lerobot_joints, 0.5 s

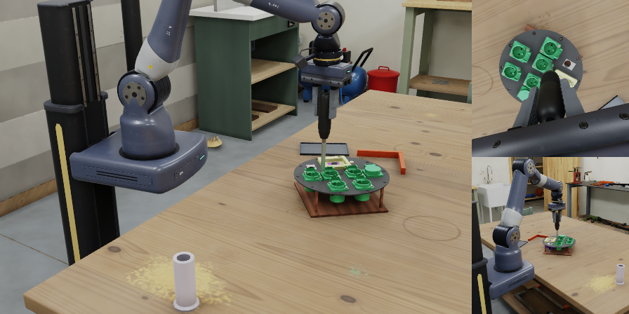R joints -7 31 77 0 71 -69, 531 56 230, 0 1 -100, -97 26 0, 31. Torso joints 467. Base. Camera 859 -1240 652, -37 85 -38, 92 39 -2
{"j1.pos": -6.6, "j2.pos": 31.2, "j3.pos": 77.3, "j4.pos": 0.5, "j5.pos": 71.0, "j6.pos": -68.6, "grip.pos": 28, "t1.pos": 466.9, "forward.pos": 0.0, "left.pos": 0.0, "turn_left.pos": 0.0}

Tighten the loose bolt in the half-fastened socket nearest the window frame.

{"j1.pos": -6.5, "j2.pos": 31.8, "j3.pos": 77.9, "j4.pos": 0.5, "j5.pos": 69.8, "j6.pos": -68.7, "grip.pos": 0, "t1.pos": 466.8, "forward.pos": 0.0, "left.pos": -0.2, "turn_left.pos": 0.0}
